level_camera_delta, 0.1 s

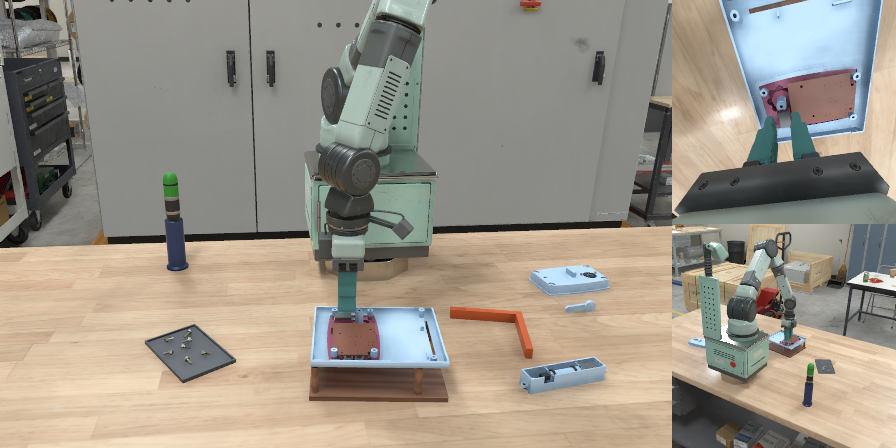R 23 469 898, 0 100 0, 0 0 -100, 22. Camera 573, 0 35 94, 100 -1 0

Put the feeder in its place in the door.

R502500500
